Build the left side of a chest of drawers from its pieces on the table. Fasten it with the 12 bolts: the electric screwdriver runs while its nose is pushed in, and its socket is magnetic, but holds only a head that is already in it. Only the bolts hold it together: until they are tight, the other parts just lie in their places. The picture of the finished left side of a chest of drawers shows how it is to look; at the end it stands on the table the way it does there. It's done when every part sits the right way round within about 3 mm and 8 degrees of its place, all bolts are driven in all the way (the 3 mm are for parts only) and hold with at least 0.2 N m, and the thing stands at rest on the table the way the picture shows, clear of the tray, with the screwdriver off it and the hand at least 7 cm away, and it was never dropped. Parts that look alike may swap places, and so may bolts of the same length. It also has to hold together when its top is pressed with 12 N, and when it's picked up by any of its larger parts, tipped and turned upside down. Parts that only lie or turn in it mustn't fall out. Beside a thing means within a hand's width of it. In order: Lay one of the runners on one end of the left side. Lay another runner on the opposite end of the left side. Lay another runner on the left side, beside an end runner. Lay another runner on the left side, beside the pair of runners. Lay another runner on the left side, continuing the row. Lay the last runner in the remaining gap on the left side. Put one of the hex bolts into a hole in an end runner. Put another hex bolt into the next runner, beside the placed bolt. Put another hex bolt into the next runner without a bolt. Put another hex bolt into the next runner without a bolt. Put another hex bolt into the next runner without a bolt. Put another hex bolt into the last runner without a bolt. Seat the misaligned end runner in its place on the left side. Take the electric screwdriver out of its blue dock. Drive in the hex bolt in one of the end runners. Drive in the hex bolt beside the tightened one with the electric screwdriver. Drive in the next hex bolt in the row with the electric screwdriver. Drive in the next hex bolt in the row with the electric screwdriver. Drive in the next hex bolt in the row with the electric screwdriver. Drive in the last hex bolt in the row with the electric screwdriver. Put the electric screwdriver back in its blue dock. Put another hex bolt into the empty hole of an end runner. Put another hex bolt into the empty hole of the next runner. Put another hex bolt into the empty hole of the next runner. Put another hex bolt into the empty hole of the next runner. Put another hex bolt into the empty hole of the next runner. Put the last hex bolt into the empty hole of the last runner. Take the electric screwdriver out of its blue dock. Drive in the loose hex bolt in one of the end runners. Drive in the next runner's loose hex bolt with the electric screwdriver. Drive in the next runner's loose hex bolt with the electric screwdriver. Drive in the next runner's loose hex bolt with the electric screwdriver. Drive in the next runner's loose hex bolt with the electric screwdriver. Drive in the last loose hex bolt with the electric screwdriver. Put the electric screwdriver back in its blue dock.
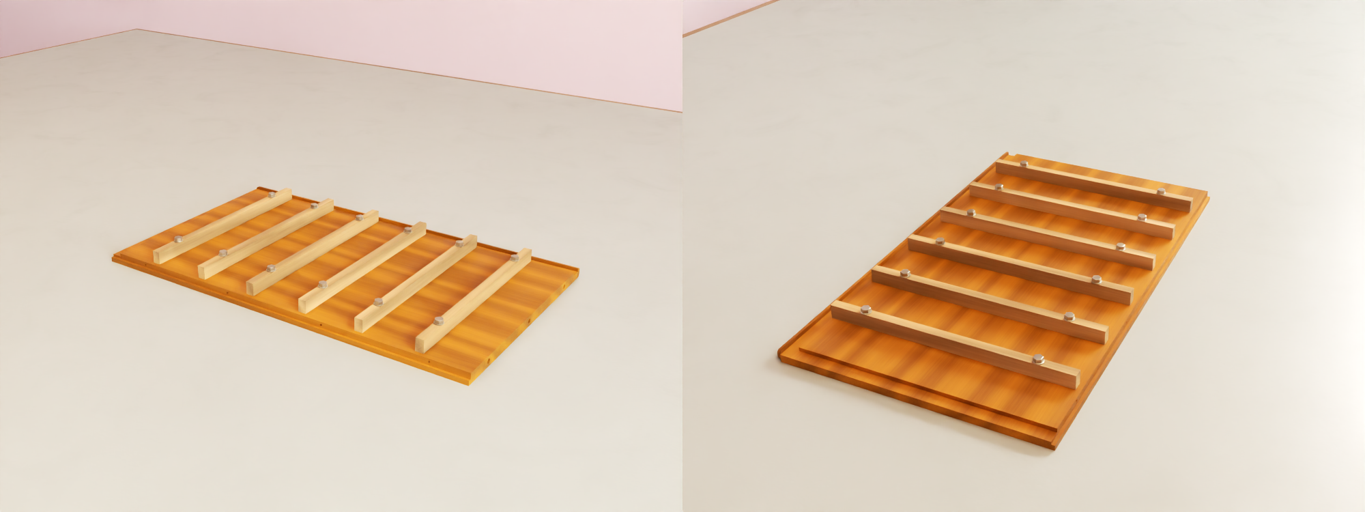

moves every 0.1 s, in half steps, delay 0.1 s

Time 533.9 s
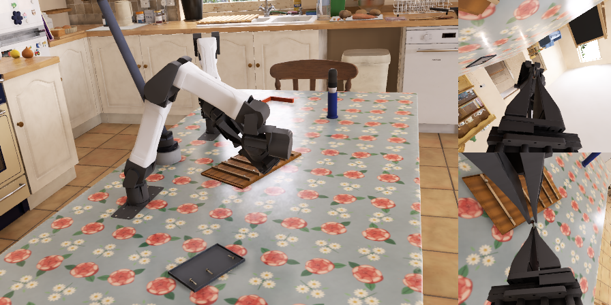C523 R507631561519563575577443528002 L505629563550529418578444528006

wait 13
R498490507501500497515
R498490507501500497510
hold
hold
hold
hold
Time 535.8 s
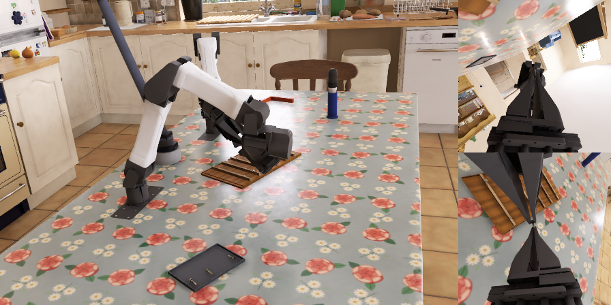C523 R507631561519563575577443528012 L505629563550529418578444528006

hold
L506504509501500502500
L505502513502500506500
L505506524507500512500
L503512535511500517500
